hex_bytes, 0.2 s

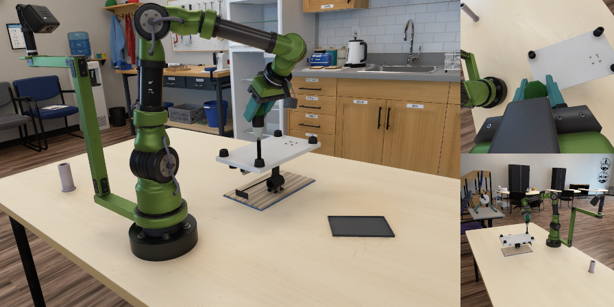R 55 215 955, -38 78 49, 81 2 59, 36. Camera 1258, -2 32 95, 100 6 0

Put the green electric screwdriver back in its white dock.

8248077DD800800800B91
